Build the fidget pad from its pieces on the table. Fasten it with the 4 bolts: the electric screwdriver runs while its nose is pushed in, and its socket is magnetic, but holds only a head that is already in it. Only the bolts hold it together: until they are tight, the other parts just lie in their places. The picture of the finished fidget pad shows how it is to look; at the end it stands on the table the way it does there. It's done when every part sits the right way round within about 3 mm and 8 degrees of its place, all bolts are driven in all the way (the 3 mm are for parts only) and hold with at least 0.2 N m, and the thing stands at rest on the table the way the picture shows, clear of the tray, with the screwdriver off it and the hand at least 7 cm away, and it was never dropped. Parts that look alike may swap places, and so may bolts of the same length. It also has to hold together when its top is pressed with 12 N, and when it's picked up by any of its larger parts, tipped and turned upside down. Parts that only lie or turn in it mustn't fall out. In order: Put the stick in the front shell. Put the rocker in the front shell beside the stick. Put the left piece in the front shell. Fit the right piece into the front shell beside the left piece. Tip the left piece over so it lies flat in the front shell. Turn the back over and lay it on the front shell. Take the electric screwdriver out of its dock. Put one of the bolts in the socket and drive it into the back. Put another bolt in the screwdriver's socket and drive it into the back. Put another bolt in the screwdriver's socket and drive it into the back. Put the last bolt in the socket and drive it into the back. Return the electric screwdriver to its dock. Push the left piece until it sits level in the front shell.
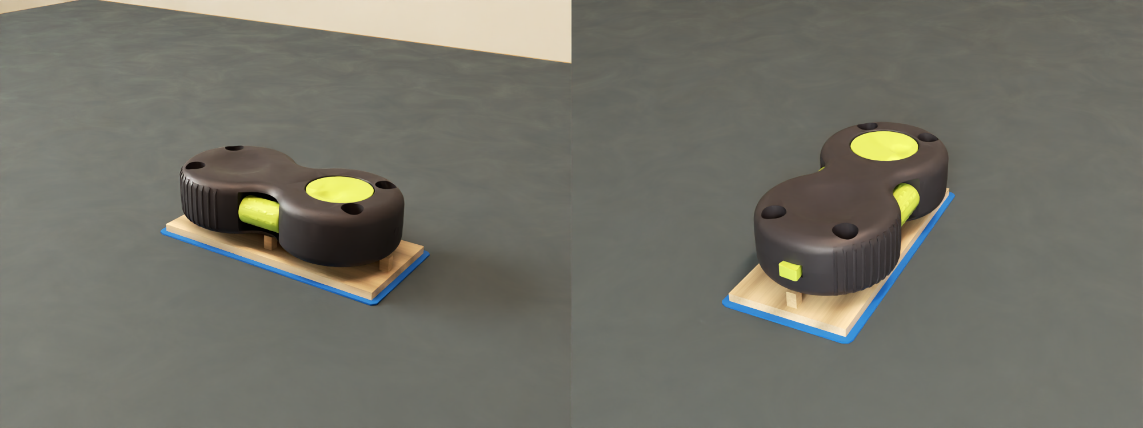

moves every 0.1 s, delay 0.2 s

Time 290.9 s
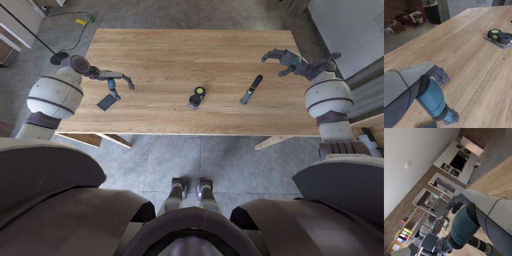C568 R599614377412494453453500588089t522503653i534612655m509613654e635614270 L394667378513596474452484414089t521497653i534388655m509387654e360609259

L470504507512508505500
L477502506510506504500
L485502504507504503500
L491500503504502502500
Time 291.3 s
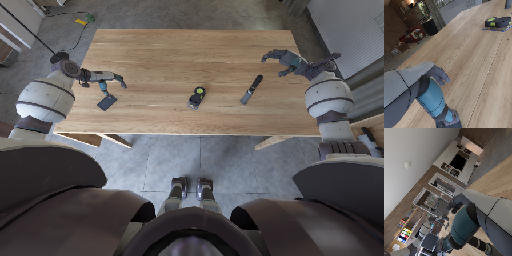C568 R599614377412494453453500588089t522503653i534612655m509613654e635614270 L378670382502600495441497419089t521497653i534388655m509387654e357607254

hold
hold
hold
hold
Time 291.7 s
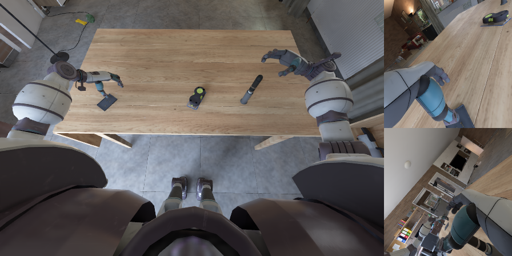C568 R599614377412494453453500588089t522503653i534612655m509613654e635614270 L375670383500600500439500421089t521497653i534388655m509387654e357607253

hold
Rt505503501i500499499
Rt533520501i499495495m500498498
Rt562552487i499490487m499496492
Rt562581464i499491479m498497490
Rt527593445i500496484m498499490
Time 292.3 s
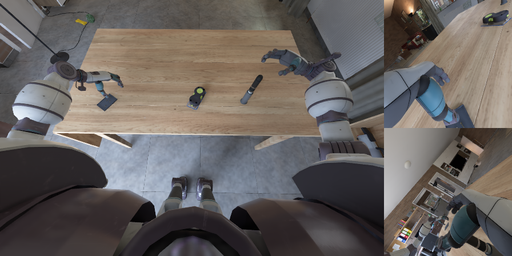C568 R599614377412494453453500588075t543514655i533608651m509611653e635614270 L375670383500600500439500421089t521497653i534388655m509387654e357607253

Rt501566455i500502492m499497491
Rt491532477i500500496
Rt494511492
Rt496504498
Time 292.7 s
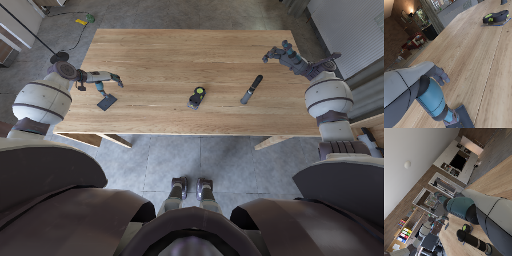C568 R599614377412494453453500588000t591607605i533601633m507607641e635614270 L375670383500600500439500421089t521497653i534388655m509387654e357607253

Rt497502500i500500499m500500499 Li499500500
Rt498500501 Lt500501500i498498500m500506499
Lt500506500i495492500m498526491
Lt500512500i492487500m498546470
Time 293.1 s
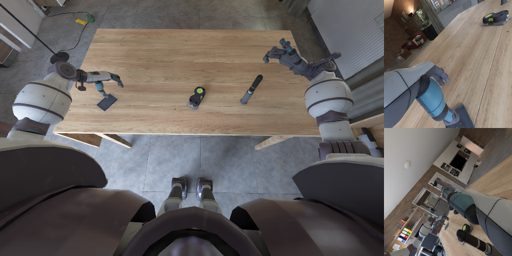C568 R599614377412494453453500588000t584618597i533600630m507605638e635614270 L375670383500600500439500421089t521497653i534388655m509387654e357607253

Lt500515499i492488499m500546451
Li493492498m502529452
hold
Lm501503488
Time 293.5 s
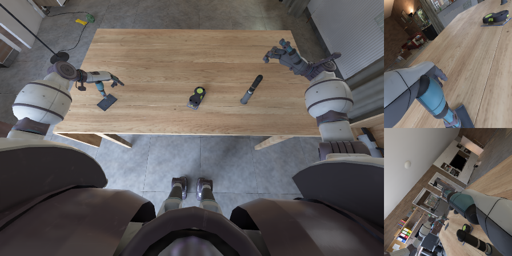C568 R599614377412494453453500588000t583618598i533600630m507605637e635614270 L375670383500600500439500421084t521511653i525373654m507440613e357607253

Lm500501496
hold
hold
hold
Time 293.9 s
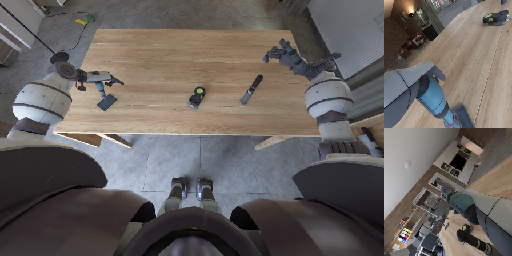C568 R599614377412494453453500588000t583618598i533600630m507605637e635614270 L375670383500600500439500421085t521513652i522370653m509446593e357607253

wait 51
R499500500 Lt500495501i499501500
R497499498 Lt500491501i499505501
R493499495 Lt500489501i499507502
R487500489 Lt500490500i500509501
R480500484500501500500 Lt500490500i500510501
R474501480 Lt500490500i500511500
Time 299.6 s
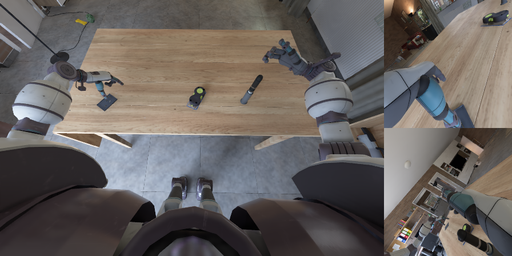C568 R597614376412494453453500588000t583618598i533600630m507605637e635615269 L375670383500600500439500421074t521504653i521375654m509446593e357607253

R472501479500501500500 Lt500490500i500510500
R475508482 Lt500490496i500510500
R481517486500501500500 Lt501489488i500510494
R488526491 Lt502490484i501510488
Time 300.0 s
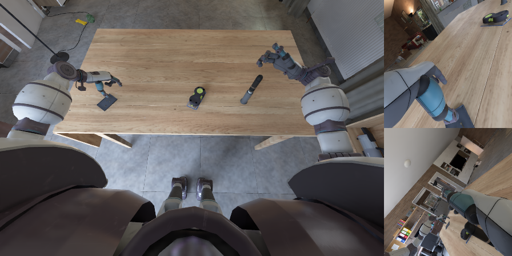C568 R588614369412494454453500589000t583618598i533600630m507605637e636619259 L375670383500600500439500421054t521492653i521389655m509446593e357607253

R492531495i500495498m500494498 Lt502493486i502510484
R494531496i500493495m500492494e493506498 Lt502493491i503509487
R494528495t499501500i500493495m500492495 Lt501492495i502509492
R495521494t497502500i500494496m500493497 Lt500490498i501509497
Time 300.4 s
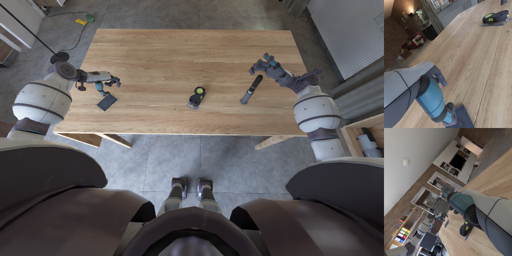C568 R582623365411494454454500589000t583618598i533599629m507604637e633623254 L375670383500600500439500421033t523478638i523404643m509446593e357607253

R495514493t495503499i500494497m500494497 Lt500492499i501509499
R497506495t495502499i500494497m500493496 Li501510500
R498502498i500493496m500493496 Lt500496500i501510500
Rt495502499i499494496m500493496 Lt500494500i501505500
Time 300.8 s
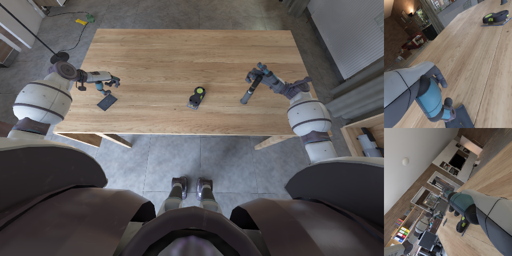C568 R580632362411494454454500589000t581620598i533590623m507593631e631626252 L375670383500600500439500421017t524468633i525416635m509446593e357607254

Rt495502499i499495496m500494496 Lt500493500i501505500
R500500500t507497502i500498499m500497498 Lt500498500i500501500
Rt509496502m500499500 Lt500502499i500504499m500500499
Lt500497497i501509496m500501496
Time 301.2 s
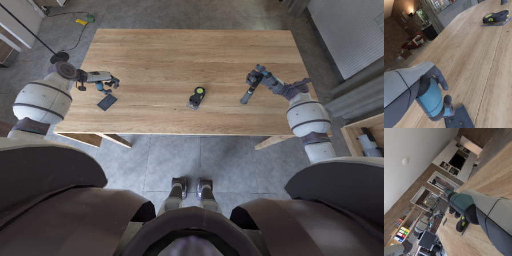C568 R579633362411494454454500589000t574622596i532582618m507584625e631626252 L375670383500600500439500421004t524460633i527425635m509446593e357607254

Ri500495496m500495496 Lt501490495i502513494
Ri500490488m500489487 Lt501488495i502511494m500500496
Ri500490488m500489487 Lt501492498i501505498m500500496
Ri500492488m500491486 Lt499503504i498490505m500500503
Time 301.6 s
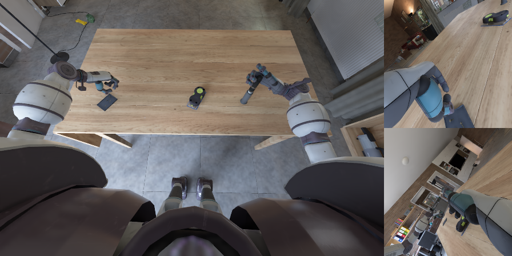C568 R579633362411494454454500589000t583618598i533580617m507583624e631626252 L375670384500600500439500421000t524457631i528434632m509446590e357607254

Ri499500501m500491486
Rm500492486 Lm500499505
Rm500492485
Ri501499499m500501500
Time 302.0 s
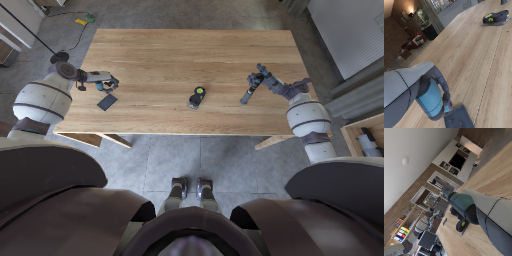C568 R579633362411495454454500589000t583618598i532569604m507569605e631626252 L375670384500600500439500421000t524455632i527430634m509447591e357607254

Rt498501500m500500499
Ri500498497m500500499
Rt497501500i500498497m500499498
Ri500498496m500499497
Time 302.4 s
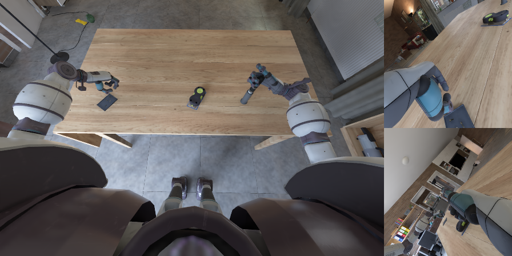C568 R579633362411494454454500589000t583618598i533571607m507564598e631626252 L375670383500600500439500421000t524456633i527427635m509445593e357607254

Rt497501499i500498496
Rt496502499i500498497m500499496
Rt495502499i500498497
Rt494502499i500498497m500499496
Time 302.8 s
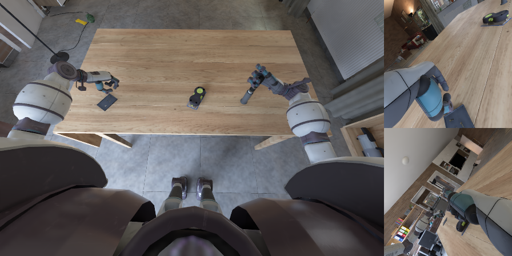C568 R579633362411494454454500589000t580620598i532569603m507563597e631626252 L375670383500600500439500421000t524456633i527427635m509445593e357607254

Rt495502499i500498497
Ri500498497m500499496
Rt498501499i500499497
Ri500499497m500499496
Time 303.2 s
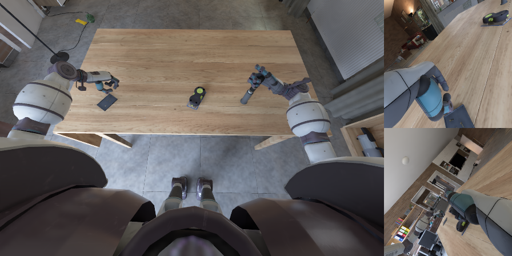C568 R579633362412494454454500589000t573622597i532566599m507562595e631626252 L375670383500600500439500421000t524456633i527427635m509445593e357607254

Ri500499497
Ri500499497m500499496
Ri500499497
Ri500499497
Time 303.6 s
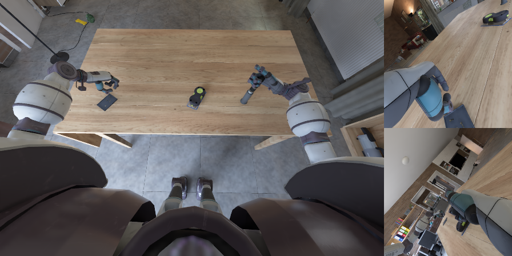C568 R579633362412495454454500589000t571623596i532564597m507560593e631626252 L375670383500600500439500421000t524456633i527427635m509445593e357607254

Rt502499501i500499497m500499496
Rt506498501i500499497
Rt509496502i500499497
Rt510496502i500499497m500500496
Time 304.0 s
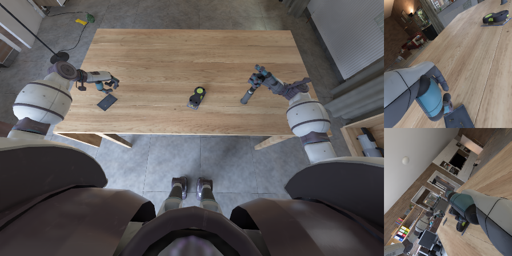C568 R579633362412495454454500589000t572623596i532563595m507559592e631626252 L375670383500600500439500421000t524456633i527427635m509445593e357607254

Ri500499497m500500496
Ri500499497
Rt499500500i500499497m500500496
Ri500499497
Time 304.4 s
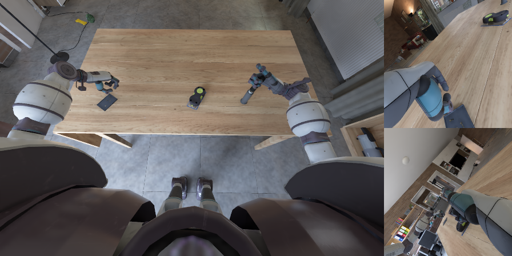C568 R579633362412495454454500589000t584618598i532561594m507558590e631626252 L375670383500600500439500421000t524456633i527427635m509445593e357607254

Ri500499497m500500496
Ri500499497m500500496
Ri500499497m500500496
Ri500499496m500500496
